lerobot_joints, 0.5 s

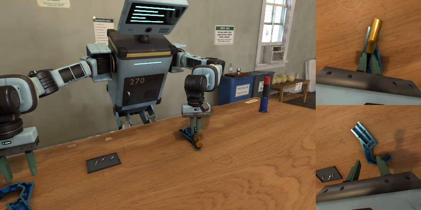R joints 101 57 -60 53 74 -94 -2, 568 -586 836, -1 0 -100, -9 -100 0, 46. L joints 112 10 -90 74 -99 86 34, 566 20 801, 1 0 -100, -49 -87 0, 11. Torso joints 355. Base. Camera 1115 -438 1143, -85 44 -29, 47 88 -5
{"right_j1.pos": 101.1, "right_j2.pos": 57.5, "right_j3.pos": -60.5, "right_j4.pos": 53.4, "right_j5.pos": 74.0, "right_j6.pos": -94.2, "right_j7.pos": -2.1, "right_grip.pos": 42, "left_j1.pos": 111.6, "left_j2.pos": 10.2, "left_j3.pos": -89.5, "left_j4.pos": 73.7, "left_j5.pos": -98.5, "left_j6.pos": 86.0, "left_j7.pos": 34.1, "left_grip.pos": 10, "t1.pos": 354.7, "forward.pos": 0.0, "left.pos": 0.0, "turn_left.pos": 0.0}

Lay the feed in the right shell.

{"right_j1.pos": 101.1, "right_j2.pos": 57.5, "right_j3.pos": -60.5, "right_j4.pos": 53.4, "right_j5.pos": 74.0, "right_j6.pos": -94.2, "right_j7.pos": -2.1, "right_grip.pos": 42, "left_j1.pos": 111.3, "left_j2.pos": 10.5, "left_j3.pos": -89.7, "left_j4.pos": 73.9, "left_j5.pos": -98.9, "left_j6.pos": 85.6, "left_j7.pos": 34.2, "left_grip.pos": 0, "t1.pos": 354.7, "forward.pos": 0.0, "left.pos": 0.0, "turn_left.pos": 0.0}
